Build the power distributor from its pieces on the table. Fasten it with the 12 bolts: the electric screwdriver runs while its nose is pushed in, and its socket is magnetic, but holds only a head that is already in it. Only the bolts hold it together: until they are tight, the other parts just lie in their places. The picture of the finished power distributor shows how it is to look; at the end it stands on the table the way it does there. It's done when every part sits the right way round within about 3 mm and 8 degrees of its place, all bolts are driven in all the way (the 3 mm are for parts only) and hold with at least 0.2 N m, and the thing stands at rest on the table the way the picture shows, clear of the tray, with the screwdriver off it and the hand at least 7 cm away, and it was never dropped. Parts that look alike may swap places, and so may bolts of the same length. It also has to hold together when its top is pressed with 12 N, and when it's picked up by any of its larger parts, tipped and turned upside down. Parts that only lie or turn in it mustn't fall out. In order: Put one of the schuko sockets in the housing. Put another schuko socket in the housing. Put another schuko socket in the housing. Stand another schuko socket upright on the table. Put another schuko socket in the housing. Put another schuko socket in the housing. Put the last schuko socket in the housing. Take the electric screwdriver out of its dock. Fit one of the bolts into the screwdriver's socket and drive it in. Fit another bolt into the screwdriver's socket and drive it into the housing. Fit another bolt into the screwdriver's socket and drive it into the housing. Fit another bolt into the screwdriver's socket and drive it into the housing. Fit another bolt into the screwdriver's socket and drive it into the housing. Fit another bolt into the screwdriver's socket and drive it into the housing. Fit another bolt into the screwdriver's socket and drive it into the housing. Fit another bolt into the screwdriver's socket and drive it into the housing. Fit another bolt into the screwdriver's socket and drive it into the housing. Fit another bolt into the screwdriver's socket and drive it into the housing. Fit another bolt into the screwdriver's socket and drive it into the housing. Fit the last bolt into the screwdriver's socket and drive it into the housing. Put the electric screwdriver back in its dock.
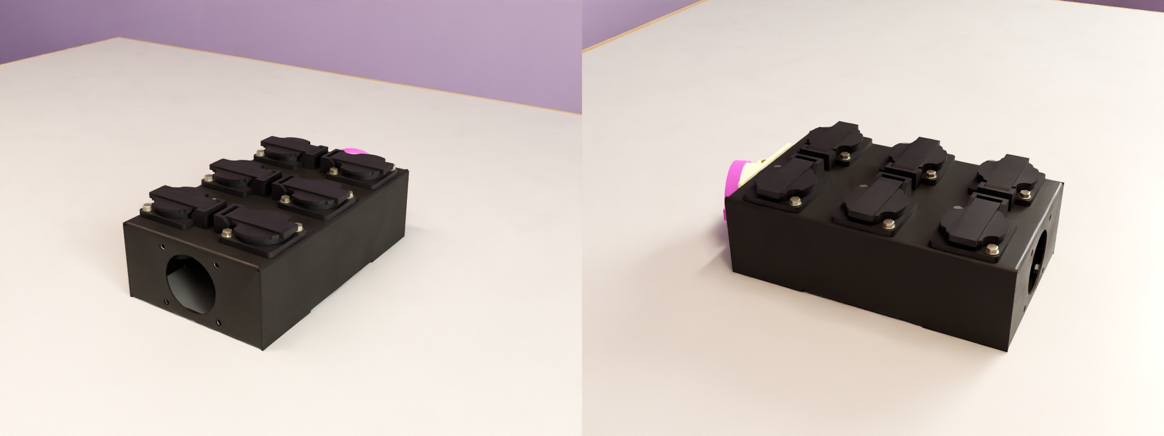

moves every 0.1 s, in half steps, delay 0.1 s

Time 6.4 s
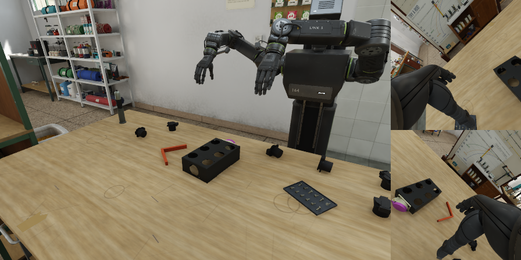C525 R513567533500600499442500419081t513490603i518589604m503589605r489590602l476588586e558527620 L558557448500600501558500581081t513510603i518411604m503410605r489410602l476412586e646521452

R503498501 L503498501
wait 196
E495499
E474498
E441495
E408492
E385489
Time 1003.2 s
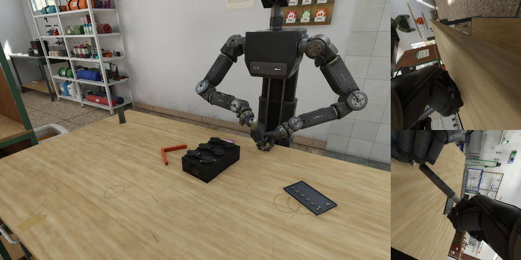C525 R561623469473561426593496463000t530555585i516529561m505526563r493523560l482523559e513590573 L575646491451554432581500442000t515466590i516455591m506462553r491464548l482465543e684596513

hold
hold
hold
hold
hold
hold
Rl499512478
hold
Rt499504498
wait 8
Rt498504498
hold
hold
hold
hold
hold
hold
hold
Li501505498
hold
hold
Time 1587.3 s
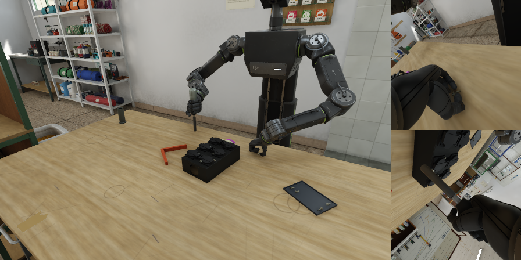C525 R485592492423510438563516424000t530553586i517530559m505526563r493523559l482523558e500582610 L569648485507600505555500416004t515472590i515448591m505463562r492466556l482467550e646584477

hold
Li499500500
hold
hold
hold
hold
hold
Rm500512483
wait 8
Ri500507488
hold
Rm499512483
hold
Li500499500
Rr497515486
L502500499i500501500
Rm500512483 Lt500497499i500503499m500500499r500500499l500500499
Lt500495498i501506498m500500497r500500497l500500498
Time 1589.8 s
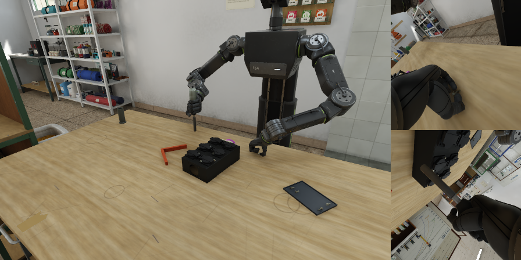C525 R485592492422510438563516424000t530553586i517530559m504526563r492522559l482523558e500582611 L569648485506600505555500416003t515472590i515449591m505463562r492466555l482467550e646584477

Lt500495498l501500498
Rm501512483r499515486 Li501504498m500500497l501500498
Lt500497499m500500497r500500498l501499498
L502500503i500502500r500500498l500500498
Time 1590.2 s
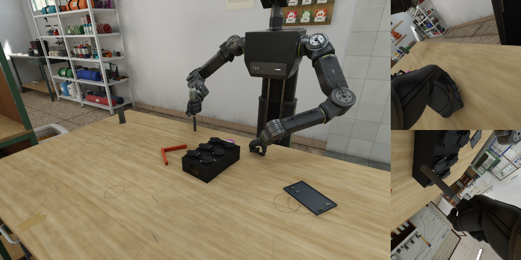C525 R485592492423510438563516424000t530553586i517530559m505526563r493522559l482523558e500582611 L569648485506600505555500416000t515467588i516454589m505463558r492466552l483467547e646584477

Lm500500497r500500498l500500498
L501502502t500499500r500500498l500500498
Ri499508488 Lt500499501i500501500m500500498r500500498
Rl499511478 Lt500500501i500500501m500499500r499499499l500499499
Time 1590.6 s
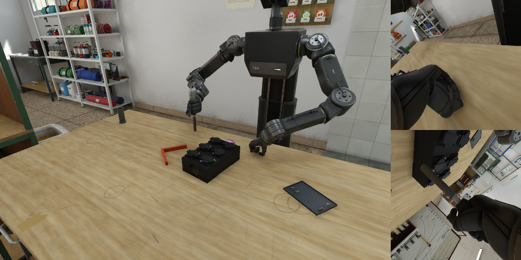C525 R485592492422510438563516424000t530553586i517530559m505526563r493523559l482523558e500582611 L569648485506600505555500416000t515467589i516455590m506463555r492466550l482467545e646584477

L503500500m500500501l500499501
Rr498515487 Lt500498500i500501500m500500502r500499501
Lt501497499i501503499m499500500r500499500l500499500
Li501503498m500499498r500499498l500500499
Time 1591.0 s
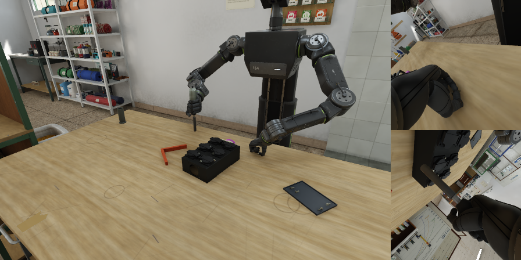C525 R485592492423510438563516424000t530553586i517530559m505526563r493523559l482523558e500582610 L570648485506600505555500416000t515467589i516455591m505463556r492465550l482465545e646584477

Lt501496498i501504498m500500498l500500498
Lm500500498l500500498
Lm500500498r500499499
Rm500512483 Lr500499499
hold
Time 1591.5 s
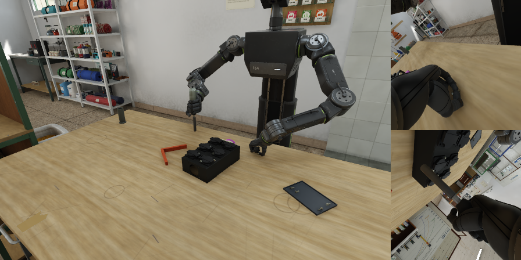C525 R485592492423510438563516424000t530553586i517530559m505526563r493523559l482523558e500582611 L570648485507600505555500416000t515467589i517455590m505463553r492464547l482465543e646584477

hold
Rr498515486
Le500534530
hold
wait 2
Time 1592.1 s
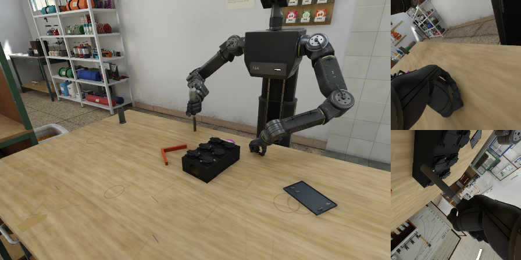C525 R485592492423510438563516424000t530553586i517530559m505526563r493523559l482523558e500582611 L570648485506600505555500416000t515466589i517455590m505463553r492464547l482465543e647588481

L501498502t500497499i500503499
L501496502i500502499m500500501
L501492502t500498500r500501501l500500501e500488490
L501486502i500502499m500500502
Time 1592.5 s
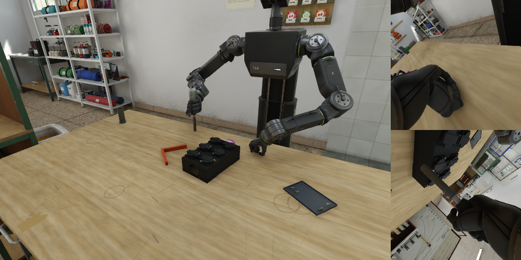C525 R485592492423510438563516424000t530553586i517530559m505526563r493523559l482523558e500582611 L570648485507600505555500416000t515466589i516455591m505463553r492464547l482465543e647587480

L499480498e497476480
Rm499512482 L491474494t500499499i500502499m500500502r500500501l501500501e492472476
L488470491
L484468489r500500501l501501501e483472478
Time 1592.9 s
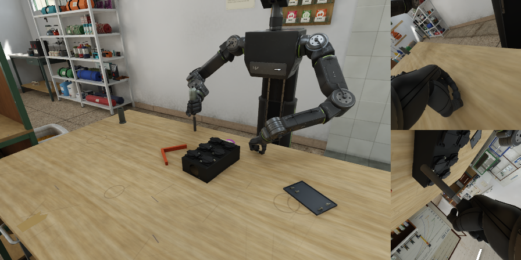C525 R485592492422510438563516424000t530553586i516530559m504526563r493523559l482523558e500582611 L569645484506600504555500416000t515466590i516455591m505463555r492464549l482465544e646583477

L488474491m500500501
L494484495r500501501
Rm500512483 Ll500500501
hold
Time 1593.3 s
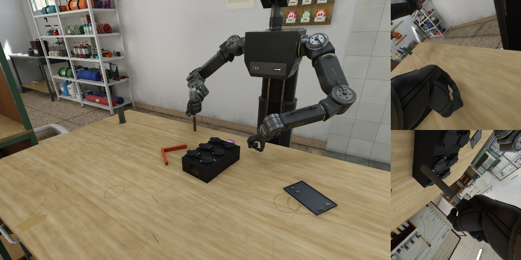C525 R485592492422510438563516424000t530553586i516530559m504526563r493523559l482523558e500582611 L567641483507600505555500416000t515467589i516455591m505463556r492465550l482466545e645581475

Rm501512483
Lm500500501
hold
hold
hold
hold
Rr499515486
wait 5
Lt500499500
hold
hold
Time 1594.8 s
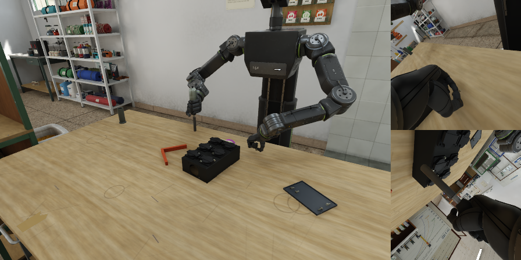C525 R485592492423510438563516424000t530553586i517530559m505526563r493523559l482523558e500582611 L567641483507600505555500416000t515467589i516455591m505463557r492465550l482466546e645581475

Ri500507488
Rr498515487
hold
hold
hold
hold
hold
hold
hold
hold
hold
Ri499507488
Rr497515486
Rm500512482
hold
Rr498515486
hold
hold
hold
Rr499515486
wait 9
Rm500512483
hold
hold
hold
hold
L501500502498500501500
R515496496502498496500r498515487 L502500503491500502500
R530496487504494492500 L504500505481498504500
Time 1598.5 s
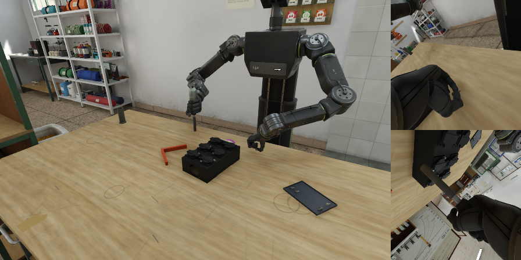C525 R485592492423510438563516424000t530553586i517530559m505526563r493523559l482523558e500582610 L566641483506600504555500416000t515467590i516455591m505463557r492465550l482466546e645581475

R551496477506490488500 L506500505468496507500
R563496471506488485500 L508500507456492511500
R575496464508486481500 L510502507449492515500
R583494461510484480500 L510502510447492519500
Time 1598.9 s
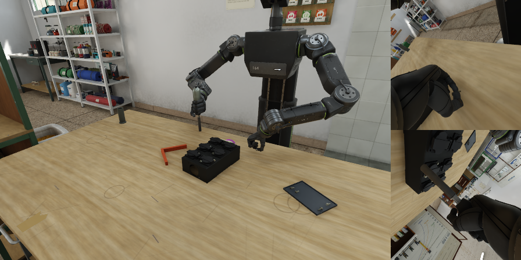C525 R494592488427517434568514428000t530553586i517530559m505526563r493523559l482523558e499582605 L567642483503599485558486419000t515467590i516455591m505463557r492465550l482466546e650580475

R589492459512482479500 L513502510449494525500
R592492459512480479500 L513502510451494531500
R593492461512480479500 L514502509456494538500
R593494461513480480500r498515486 L513500508459494543500
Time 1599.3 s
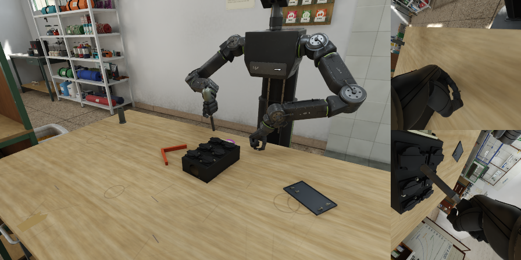C525 R508592480436529429576509436000t530553586i517530559m505526563r493523559l482523558e498581596 L568642483490589456564472428000t515466589i516455591m505463557r492465550l482466546e659581477

R589494459514482479500i499508488 L513502508465494546500
R588494457514482479500 L514502505470494550500
R588496457514482479500 L514504505475494553500
R588498457516482481500 L512504506481494554500
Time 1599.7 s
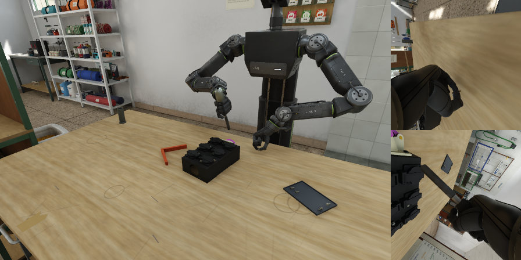C525 R523592473448541425583505445000t530553586i517530559m505526563r493523559l482523558e499580584 L570642483470574439574477437000t515466589i516455591m505463557r492465550l482466546e671586486

R585508460514482482500 L512506506485492554500
R577524463514484485500 L512508506489492548500
R569540466512486486500 L514516505492494536500
R565552469510486487500 L513524508
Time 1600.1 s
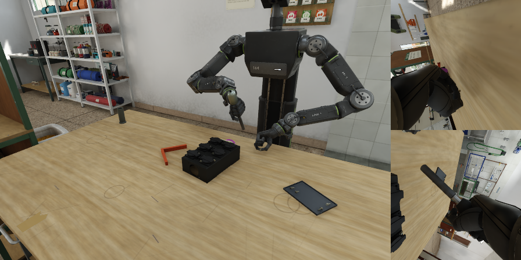C525 R539596465461553425589501454000t530553586i516530559m505526563r493523559l482523558e503580573 L571642484452556432581498441000t515466589i516455591m505463557r492465550l482466546e680592500

R558560474510488487500 L510526507497498510500
R552566476509490488500 L506518505t500499500
R545568484508490491500 L504512502
R540566490507492492500
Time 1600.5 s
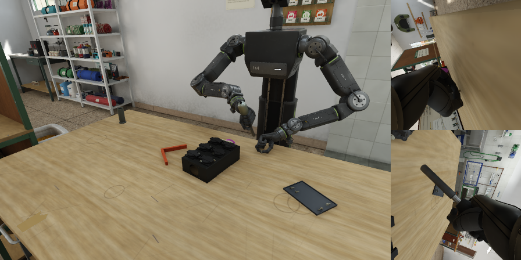C525 R548605460468559426591498459000t530553586i516530559m505526563r493523559l482523558e508582567 L572646485450553431581501442000t515466589i516455591m505463557r492465550l482466546e681595506

R536560501506494495500
R532554509 L500502503
R528548517503498498500
R521542522
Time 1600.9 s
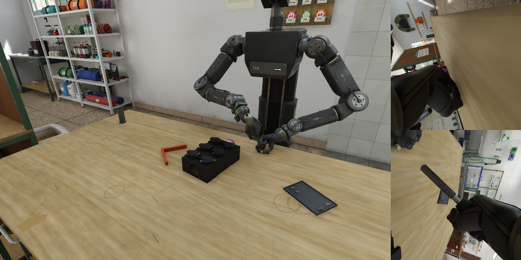C525 R554617460472562427592496462000t530553586i516530559m505526563r493523559l482523558e512586567 L572646485451553431581501442000t515466590i516455591m505463557r492465550l482466546e681595507

R518536524
R517530522
R513520518
R508510511
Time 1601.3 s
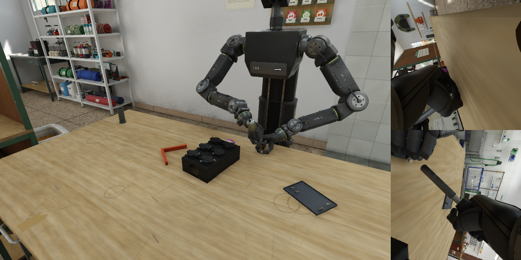C525 R557622463473562427593496462000t530553586i516530559m505526563r493523559l482523558e515590569 L572646485451553431581500442000t515466590i516455591m505463557r492465550l482466546e681595507

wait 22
Rr499515487
hold
hold
hold
hold
Ri500507488
hold
hold
Rr498515486
hold
hold
hold
hold
hold
hold
hold
Lt501496498i501504498
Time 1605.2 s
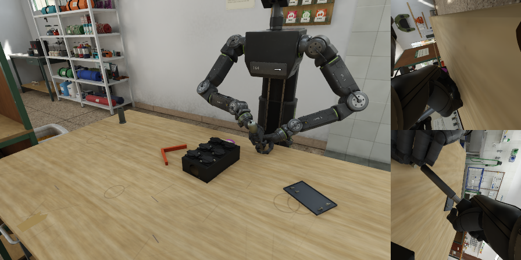C525 R558623464473562427593496462000t530553586i517530559m505526563r493523559l482523558e515590570 L572646485451553431581500442000t515466590i516455591m505463557r492465550l482466546e681595507

Lt501495498i501505498m500500498r500499499l500499499
L500498503r500499498l500499498
Lm500500498
Rr497515487 L500500500t501495497i501505497m500500498r500499498
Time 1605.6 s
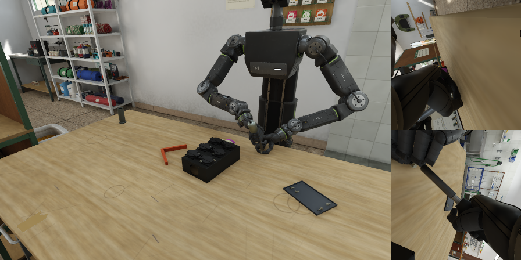C525 R558623464473562427593496462000t530553586i517530559m505526563r493523559l482523558e515590570 L572646485451553431581500442000t515466590i516455591m505463555r492464549l482465544e681595507

Ll500500499
Lm500499498
Ri499508488
hold
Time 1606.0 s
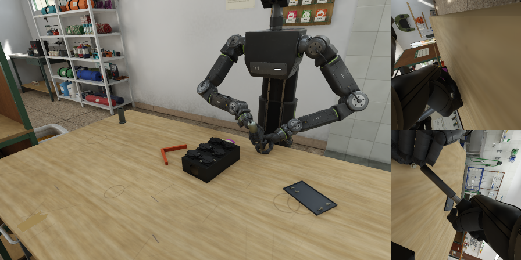C525 R558623464473562427593496462000t530553586i517530559m505526563r493523559l482523558e515590570 L572646485451553431581501442000t515466590i516455591m505462553r492464547l482465543e681595506

hold
Rr499515486
hold
hold
hold
hold
hold
hold
Rm501512483
hold
hold
hold
hold
hold
hold
Rm500512483
hold
hold
hold
hold
hold
hold
hold
hold
hold
Rm500512483
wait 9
Ri500507488
hold
hold
hold
Rr498515487
hold
hold
hold
Rm499512483
hold
hold
hold
Rm500512483
Rr498515486
hold
hold
Rm501512483
hold
hold
hold
hold
hold
Ri499508488
hold
hold
hold
hold
Lt502495497
Rm500512483
hold
hold
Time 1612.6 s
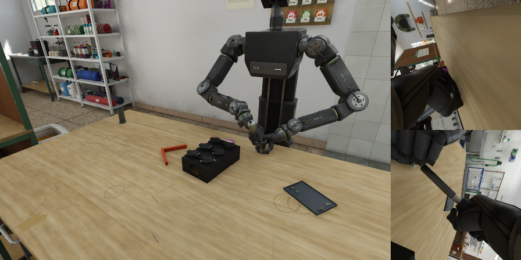C525 R558623464473562427593496462000t530553586i517530559m505526563r493523559l482523558e515590570 L572646485451553431581501442000t515466590i516455591m505462553r492464547l482465543e681595506

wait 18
Rm499512483
hold
hold
hold
Rm500512483r499515487
hold
hold
Rm501512483
hold
hold
hold
hold
hold
Rr498515486
hold
hold
hold
hold
hold
hold
hold
hold
hold
Rm500512483
hold
hold
Rr498515487
hold
hold
Ri500507488
hold
hold
hold
hold
Rr498515486
hold
hold
hold
hold
hold
hold
R504494505496500505500
R506490508491498512500
R511488512486498518500
R515486514484500522500
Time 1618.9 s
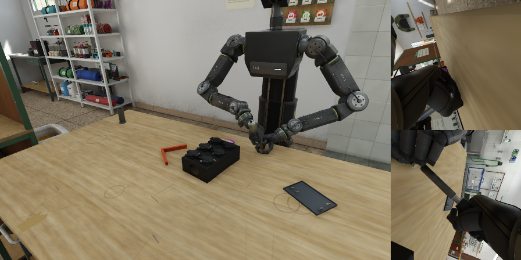C525 R558622464470558424593500463000t530553586i517530559m505526563r493523559l482523558e516591571 L572646485451553431581501442000t515466590i516455591m505462553r492464547l482465543e681595506

R515488514483500525500
R515490514485500524500
R511492512489500518500 L501498502
R509492508491502512500
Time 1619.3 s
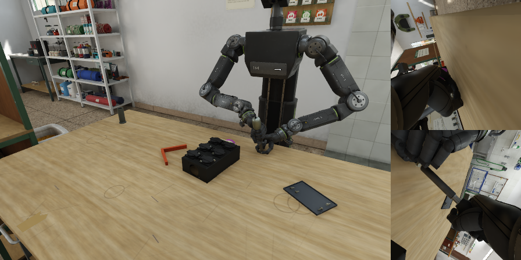C525 R560621466464547420593508463000t530553586i517530559m505526563r493523559l482523558e520595574 L572646485451553431581501442000t515466590i516455591m505462553r492464547l482465543e681595506

R508494507495502506500
R505498506i499508488
R504500505
hold
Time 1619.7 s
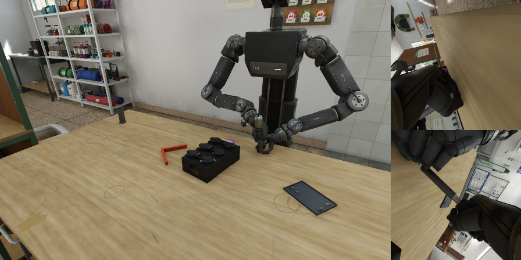C525 R561620467461543419592510462000t530553586i517530559m505526563r493523559l482523558e521597575 L572646485451553431581500442000t515466590i517456591m505462553r492464547l482465543e681595506

R500500503
Rm499512483
hold
hold
hold
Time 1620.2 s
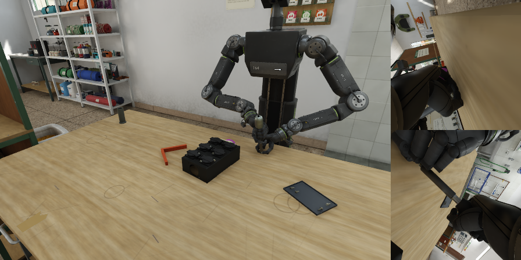C525 R561620467461543419592510462000t530553586i517530559m505526563r493523559l482523558e521597575 L572646485451553431581500442000t516466590i517456591m505462553r492464547l482465543e681595506

Rm500512483
hold
hold
hold
Rm501512483
hold
hold
hold
hold
hold
hold
hold
hold
hold
hold
hold
hold
Rm500512483
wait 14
Ri500507488m499512483
hold
hold
hold
hold
Rm500512483
hold
hold
Rm501512483
hold
hold
hold
hold
hold
hold
hold
Rr499515487
hold
Rm500512483
hold
hold
Rr498515487
hold
Ri499508488
Rm499512483
hold
hold
hold
Rr498515486
hold
Rm500512483
hold
hold
Rm501512483 Lt500495497
hold
hold
hold
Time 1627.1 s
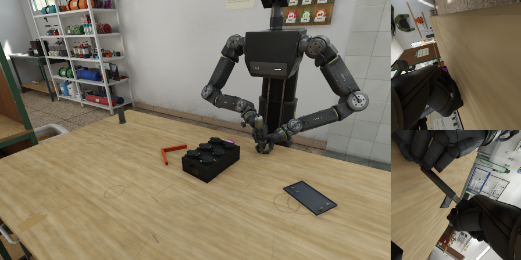C525 R561620467461543419592510462000t530553586i517530559m505526563r493523559l482523558e521597575 L572646485451553431581500442000t515466590i516456591m505462553r492464547l482465543e681595506

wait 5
R502500503
R502502503
hold
Rm500512483
